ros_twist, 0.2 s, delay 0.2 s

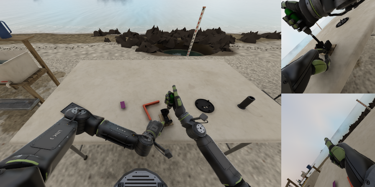R 461 -111 205, 33 93 17, 92 -35 15, 0, tips 65 95 80, 22 45 80, 5 38 72, -11 35 69, -29 47 75. L 367 -104 -7, 24 -14 -96, -83 48 -28, 0, tips 33 -78 94, 29 -113 120, 5 -41 64, -10 -38 59, -22 -37 55. Base. Head 0 45. Camera 102 -1 587, 71 0 -71, 0 -100 0

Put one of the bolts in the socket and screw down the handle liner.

right_twist: {linear: {x: 0.002, y: 0.002, z: -0.013}, angular: {x: 0.00, y: 0.00, z: 0.00}}
right_gripper: {position: 0.000}
right_thumb: {thumb_x: 0.000, thumb_y: 0.000, thumb_z: 0.000}
right_index: {index_x: 0.000, index_y: 0.000, index_z: 0.000}
right_middle: {middle_x: 0.000, middle_y: 0.000, middle_z: 0.000}
right_ring: {ring_x: 0.000, ring_y: 0.000, ring_z: 0.000}
right_little: {little_x: 0.000, little_y: 0.000, little_z: 0.000}
left_twist: {linear: {x: 0.000, y: 0.000, z: 0.000}, angular: {x: 0.00, y: 0.00, z: 0.00}}
left_gripper: {position: 0.000}
left_thumb: {thumb_x: 0.000, thumb_y: 0.000, thumb_z: 0.000}
left_index: {index_x: 0.000, index_y: 0.005, index_z: 0.001}
left_middle: {middle_x: 0.000, middle_y: 0.000, middle_z: 0.000}
left_ring: {ring_x: 0.000, ring_y: 0.000, ring_z: 0.000}
left_little: {little_x: 0.000, little_y: 0.000, little_z: 0.000}
cmd_vel: {linear: {x: 0.000, y: 0.000}, angular: {z: 0.00}}
head: {pan: 0.00, tilt: 0.00}
